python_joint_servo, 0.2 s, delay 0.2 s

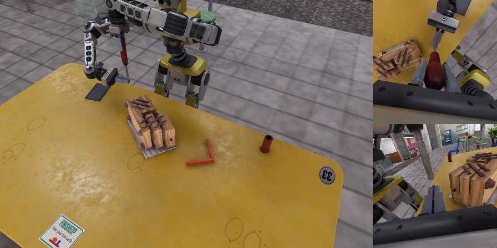R joints 42 65 -70 103 -23 66 -108, 319 -134 162, -26 96 -12, 97 26 0, 2. L joints 120 -7 -84 82 -62 94 22, 314 -126 368, 2 -2 -100, -94 -34 -1, 34. Torso joints 397. Base. Camera 1148 668 1008, -60 -32 -73, -47 88 0
right.servo_j([0.736, 1.142, -1.230, 1.793, -0.407, 1.154, -1.886])
right.gripper.move(0.002)
left.servo_j([2.091, -0.122, -1.466, 1.430, -1.077, 1.643, 0.380])
left.gripper.move(0.034)
torso.move(0.397)
base.move(0.000, 0.000, 0.000)

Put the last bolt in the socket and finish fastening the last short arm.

right.servo_j([0.737, 1.143, -1.229, 1.795, -0.406, 1.153, -1.884])
right.gripper.move(0.000)
left.servo_j([2.065, -0.120, -1.488, 1.464, -1.098, 1.610, 0.397])
left.gripper.move(0.000)
